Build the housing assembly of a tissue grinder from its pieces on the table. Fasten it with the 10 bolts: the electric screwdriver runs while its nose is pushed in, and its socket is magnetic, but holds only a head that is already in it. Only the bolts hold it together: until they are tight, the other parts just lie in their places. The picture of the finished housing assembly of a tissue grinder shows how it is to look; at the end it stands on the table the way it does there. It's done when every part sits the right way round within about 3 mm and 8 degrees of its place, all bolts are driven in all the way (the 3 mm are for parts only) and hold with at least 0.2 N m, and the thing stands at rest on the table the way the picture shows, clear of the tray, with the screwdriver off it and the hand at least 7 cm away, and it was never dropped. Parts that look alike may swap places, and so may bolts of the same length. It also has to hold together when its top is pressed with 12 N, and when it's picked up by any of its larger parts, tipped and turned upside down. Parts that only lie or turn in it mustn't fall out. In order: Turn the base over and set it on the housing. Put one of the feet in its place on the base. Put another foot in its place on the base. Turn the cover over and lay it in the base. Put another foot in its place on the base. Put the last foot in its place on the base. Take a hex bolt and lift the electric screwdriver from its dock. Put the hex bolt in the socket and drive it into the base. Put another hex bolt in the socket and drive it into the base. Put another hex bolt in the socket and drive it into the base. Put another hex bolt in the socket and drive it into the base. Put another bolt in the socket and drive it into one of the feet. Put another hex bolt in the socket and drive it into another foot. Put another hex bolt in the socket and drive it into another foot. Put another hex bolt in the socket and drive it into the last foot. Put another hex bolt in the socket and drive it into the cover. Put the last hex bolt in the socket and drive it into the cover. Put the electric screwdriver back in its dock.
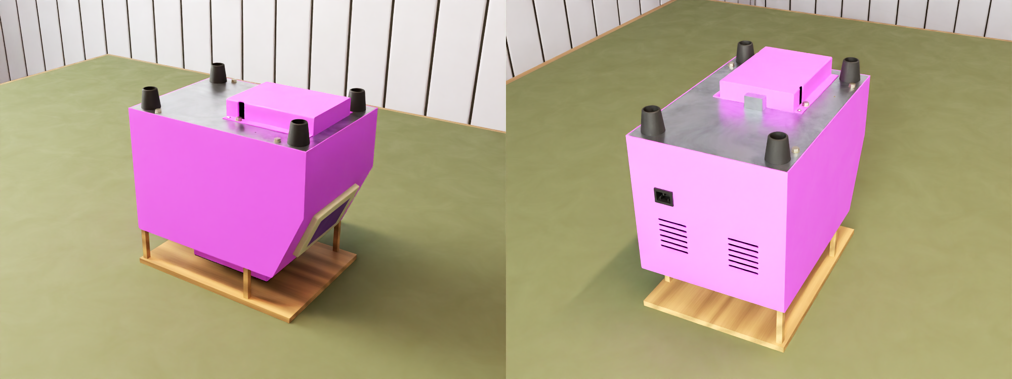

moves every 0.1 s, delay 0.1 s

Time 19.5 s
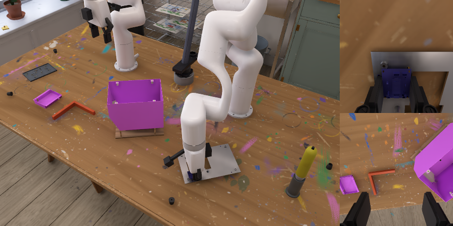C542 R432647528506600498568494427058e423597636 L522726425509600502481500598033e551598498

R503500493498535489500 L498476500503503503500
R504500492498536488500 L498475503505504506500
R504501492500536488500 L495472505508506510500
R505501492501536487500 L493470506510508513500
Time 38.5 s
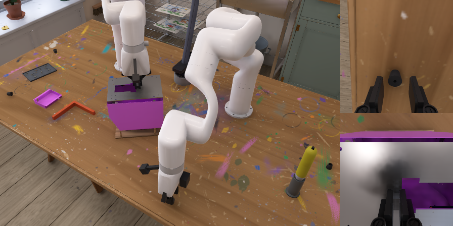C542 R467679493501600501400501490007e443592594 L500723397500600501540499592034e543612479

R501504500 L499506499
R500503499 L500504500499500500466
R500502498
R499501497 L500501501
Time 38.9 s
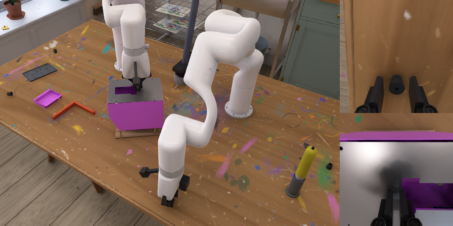C542 R468681493501600502400501490007e444592593 L500725397500600500540500592033e543612478

R497501497
R496500497
R496499496
R495499495
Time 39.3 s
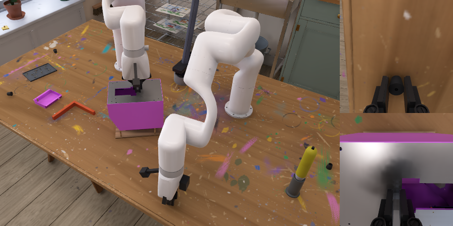C542 R467682493501600502401501490007e444592592 L500725397500600500540500592019e543612479

R495501496499500500500
R495503497498500501500
R496504497
R496505498497500501500
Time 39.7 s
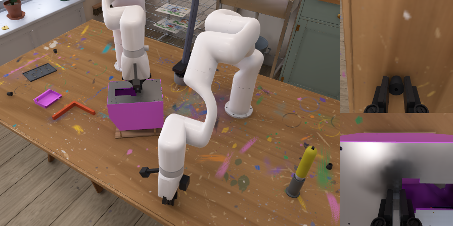C542 R468682492501600502401501490007e444592592 L500725397500600500540500592018e543612479

R497505499
R498505501
R499505501
hold
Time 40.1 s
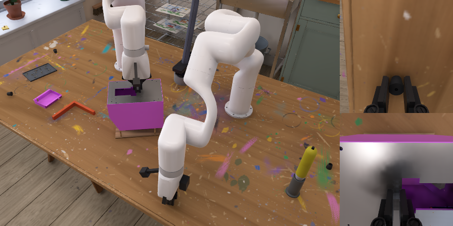C542 R468682493501600499401500490007e443592594 L500725397500600500540500592018e543612479

R499504500
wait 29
R499504500500500500516
hold
hold
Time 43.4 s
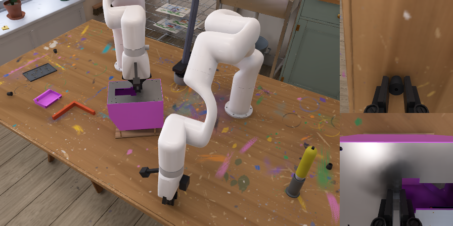C542 R467682493500600499400500490009e443592594 L500725397500600500540500592018e543612479

hold
R502504502
R501502502 L500499500
R501499503 L500497500
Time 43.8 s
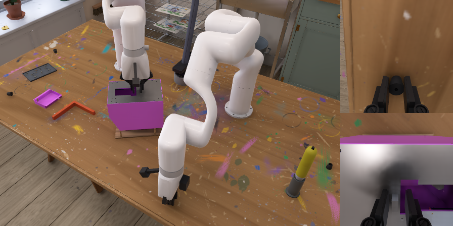C542 R467682492501600499400500490023e443592594 L500725397500600500540500592018e543612479

R501494503 L500494500
R501489502 L500491500
R500482499499501499500 L500485502502499502500
R500479500499502497508 L498479504503498504500
